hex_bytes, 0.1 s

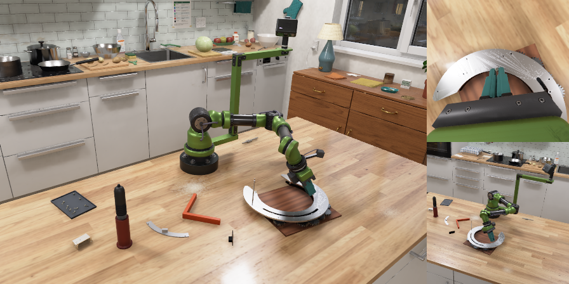R 378 694 1096, 50 86 12, 29 -3 -96, 6. Camera 747, 1 42 91, 100 -3 0

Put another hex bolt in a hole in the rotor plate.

8127F9819800800800FFB
